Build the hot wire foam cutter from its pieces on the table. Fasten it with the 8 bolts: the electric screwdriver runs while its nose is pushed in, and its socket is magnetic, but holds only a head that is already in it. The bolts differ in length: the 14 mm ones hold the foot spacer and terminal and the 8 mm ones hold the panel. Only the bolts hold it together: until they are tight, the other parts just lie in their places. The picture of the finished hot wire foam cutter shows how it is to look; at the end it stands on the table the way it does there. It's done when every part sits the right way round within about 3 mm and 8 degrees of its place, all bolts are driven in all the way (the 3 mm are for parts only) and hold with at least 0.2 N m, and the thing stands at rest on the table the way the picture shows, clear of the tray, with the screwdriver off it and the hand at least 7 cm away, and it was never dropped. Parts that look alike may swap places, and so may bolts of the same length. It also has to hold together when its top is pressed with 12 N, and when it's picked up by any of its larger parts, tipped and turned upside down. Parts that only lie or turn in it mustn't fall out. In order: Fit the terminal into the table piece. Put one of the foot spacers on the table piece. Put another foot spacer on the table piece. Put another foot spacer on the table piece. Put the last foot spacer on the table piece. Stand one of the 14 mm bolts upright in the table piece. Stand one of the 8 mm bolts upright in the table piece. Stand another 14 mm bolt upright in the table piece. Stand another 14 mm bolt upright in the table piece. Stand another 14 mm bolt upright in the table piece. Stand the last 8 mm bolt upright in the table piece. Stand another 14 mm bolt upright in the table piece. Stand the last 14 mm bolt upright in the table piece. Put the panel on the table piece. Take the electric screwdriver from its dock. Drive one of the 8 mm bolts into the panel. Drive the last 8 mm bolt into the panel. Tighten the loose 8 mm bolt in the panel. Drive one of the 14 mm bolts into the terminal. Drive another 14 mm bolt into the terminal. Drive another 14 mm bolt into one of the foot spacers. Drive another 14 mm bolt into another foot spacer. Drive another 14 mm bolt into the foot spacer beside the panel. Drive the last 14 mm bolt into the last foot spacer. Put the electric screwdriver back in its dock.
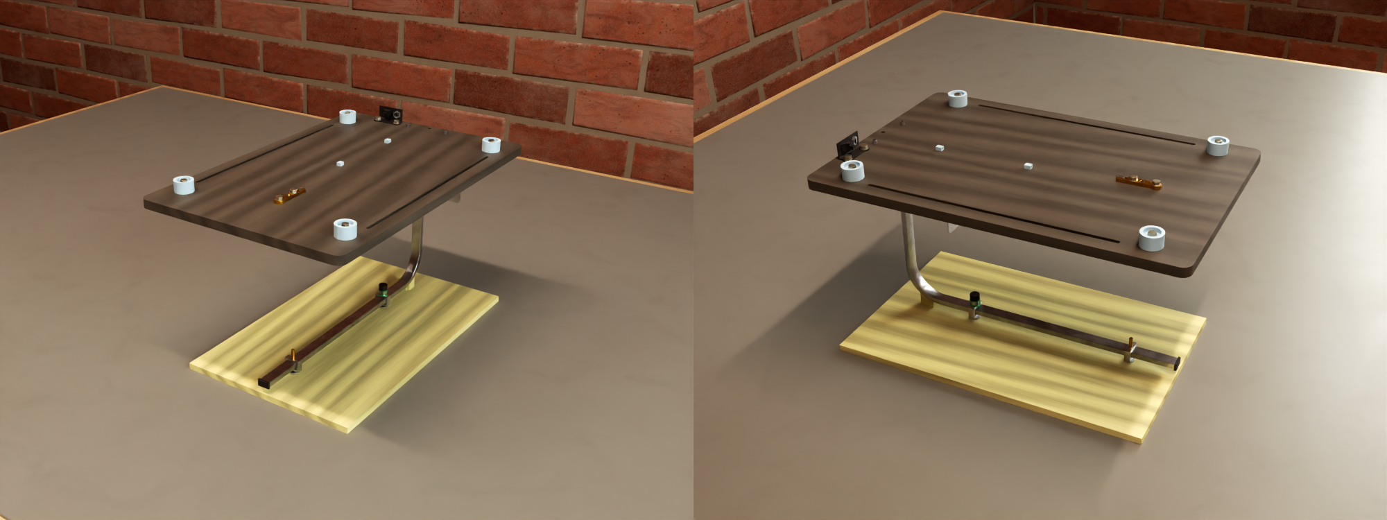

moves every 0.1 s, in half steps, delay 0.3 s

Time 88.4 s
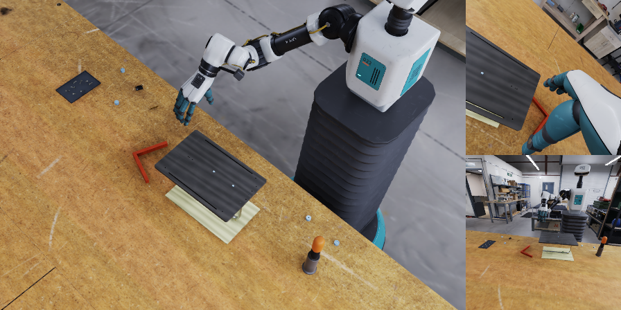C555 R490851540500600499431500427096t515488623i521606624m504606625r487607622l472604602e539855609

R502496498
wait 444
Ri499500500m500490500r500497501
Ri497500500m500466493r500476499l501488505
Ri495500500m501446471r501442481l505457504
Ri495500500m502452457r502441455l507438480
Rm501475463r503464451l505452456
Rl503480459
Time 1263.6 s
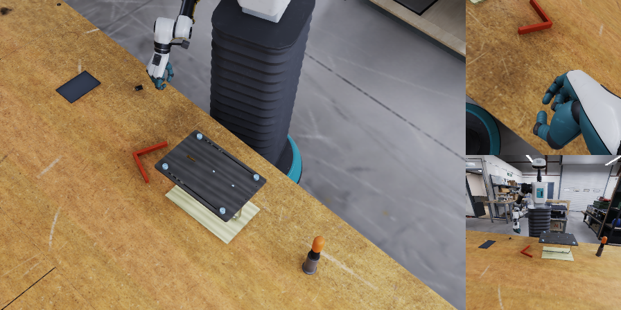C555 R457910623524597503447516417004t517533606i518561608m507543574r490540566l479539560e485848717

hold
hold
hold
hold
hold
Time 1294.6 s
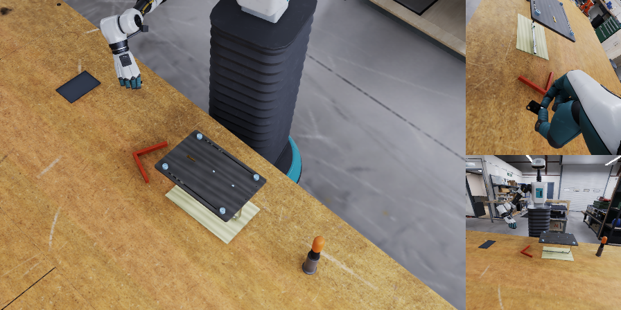C555 R433881592505600497541495409000t517538606i519552607m507543569r490541561l478541555e451848687

R509460469498506504500
R508472479500504502500
hold
hold
hold
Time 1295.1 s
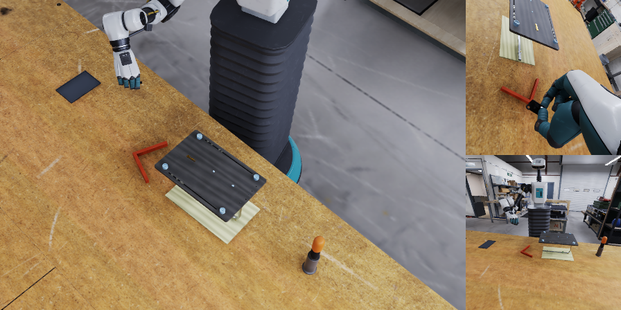C555 R434868580501600497536497407000t518538606i519552607m507543569r490541561l478541555e455854668

R502496500
Rt500501500
B500501501
B503508510
Rt500502499i500498499 B507522525
B511536541
B514547552
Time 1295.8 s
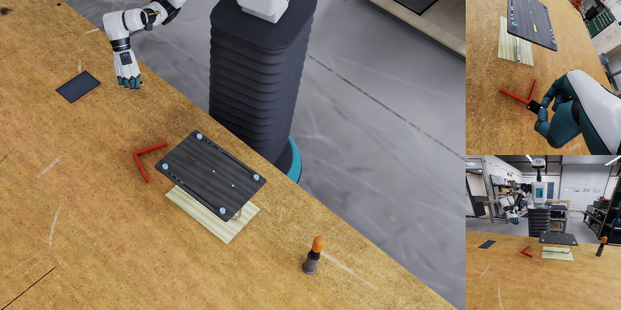C555 R435867579501600498535498406000t518537606i519552607m507543569r490541561l478541555e456854665

B516551557
R504498496500500502500 B515550557
B513543549
B509531535
B505516518
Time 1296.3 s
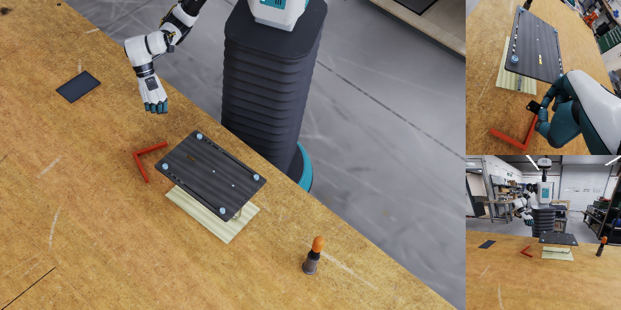C555 R463867549501600498549498413000t517538606i519552607m507543569r490541561l478541555e470855636

B504508512
B510514521
B518527538
B525539553
B528546561
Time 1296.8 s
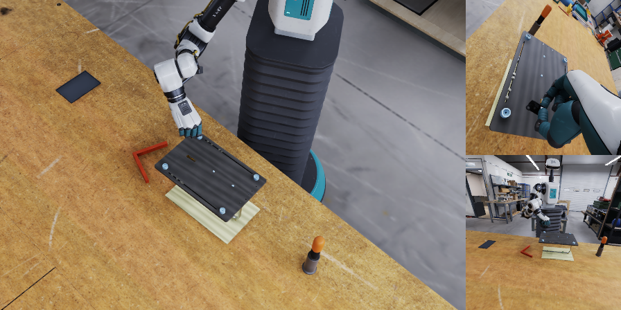C555 R485867530501600498559498419000t517538606i519552607m507543569r490541561l478541555e481854619

B529546561
B526541554
R487498511 B519530541
B510517523
hold
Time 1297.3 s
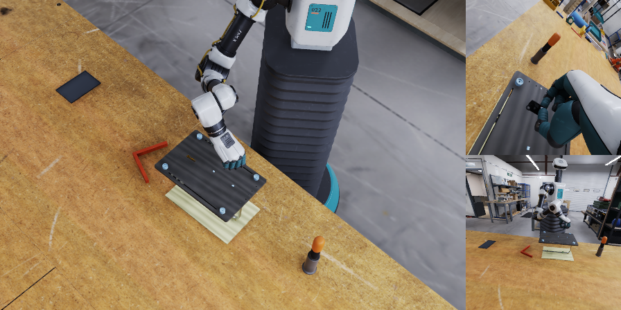C555 R524867498501600499573498432000t517538606i519552607m507543569r490541561l478541555e504855585

hold
hold
R506498495
hold
hold
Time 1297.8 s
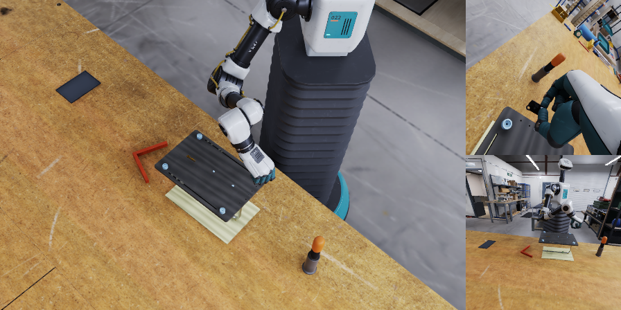C555 R539867490501600498579498438000t517538606i519552607m507543569r490541561l478541555e512854574

hold
hold
hold
hold
hold
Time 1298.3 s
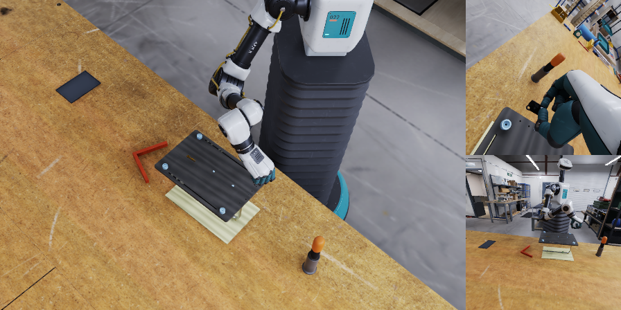C555 R540867489502600498578498438000t517538606i519552607m507543569r490541561l478541555e513855573

hold
hold
hold
hold
Rt501502499
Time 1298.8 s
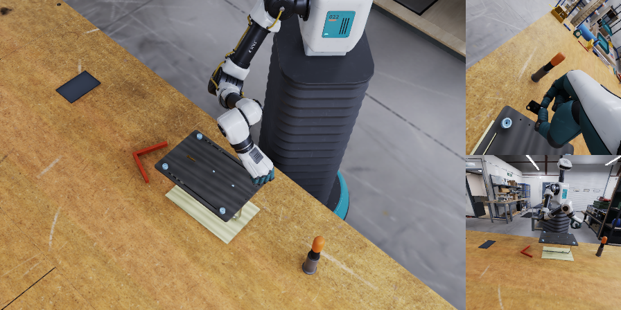C555 R539868489502600498578498438000t517538606i519552607m507543569r490541561l478541555e513854573

hold
hold
hold
hold
hold
hold
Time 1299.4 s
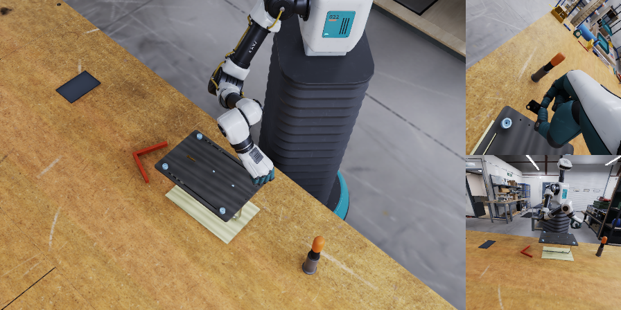C555 R539868489502600498578498438000t518538606i519552607m507543569r490541561l478541555e513854573

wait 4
R502506502
R502532502
R502554502500500498500
R502552504
R502538504
R502528504
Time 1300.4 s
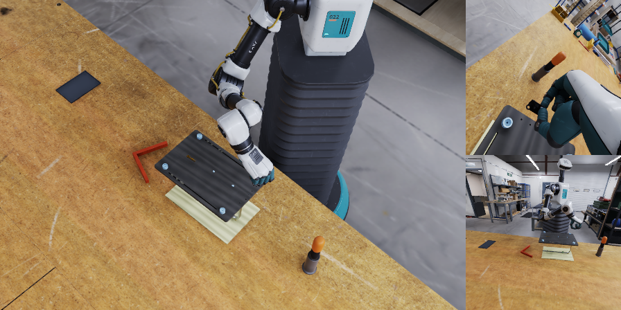C555 R539870489501600498578498438000t518538606i519552607m507543569r490541561l478541555e514855574

R502520504
R502510502
R502502502
hold
hold
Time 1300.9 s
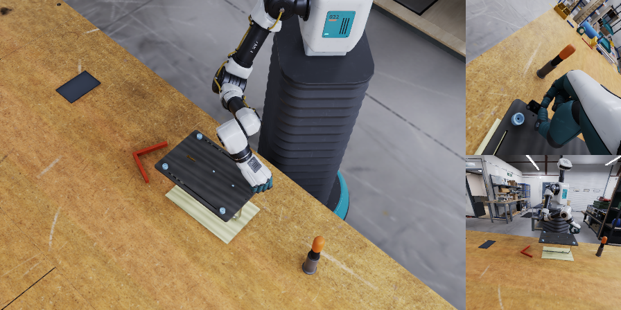C555 R539880490503600498578497438000t518538606i519552607m507543569r490541561l478541555e516858578

hold
hold
hold
hold
Rt500502499
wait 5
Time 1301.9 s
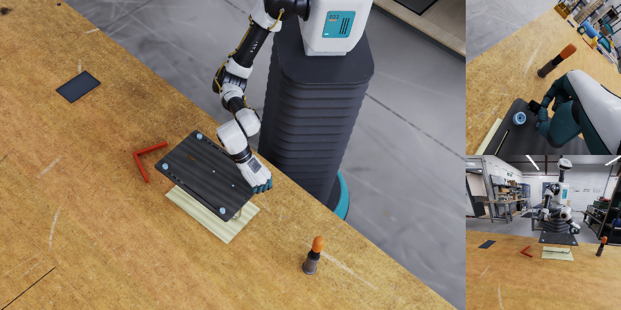C555 R539881490502600498578497438000t518538606i519552607m507543569r490541561l478541555e517858579

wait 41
R500498496500502496500
R493502489501502486500
R488504481504500477500
R484506480503500476500
R488506483502502482500
R495508490
R502508498500500496500
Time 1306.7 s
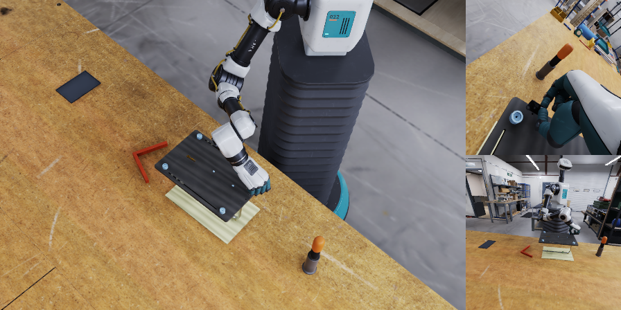C555 R538882488511599499578491437000t518538606i519552607m507543569r490541561l478541555e512856578

R504506500
R502504502
hold
hold
hold
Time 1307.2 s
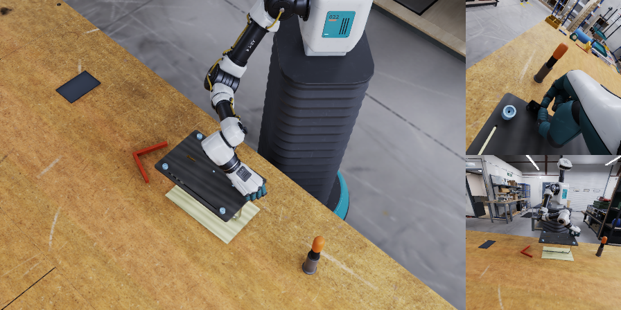C555 R537884485520598500576485437000t518538606i519552607m507543569r490541561l478541555e510854577

hold
hold
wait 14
Rt499502500
hold
hold
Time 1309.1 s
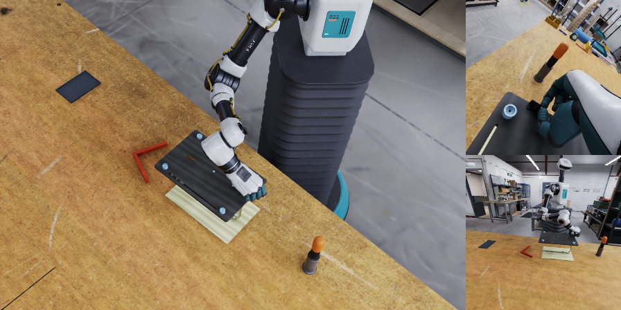C555 R537885485520598500576485437000t518538605i519552607m507543569r490541561l478541555e510854577

Rt500502499
hold
hold
hold
hold
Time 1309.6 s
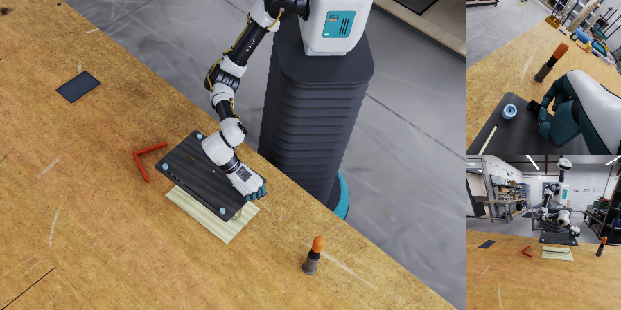C555 R537885485520598500576485437000t517538606i519552607m507543569r490541561l478541555e510854577

hold
hold
hold
Rt501501499
hold
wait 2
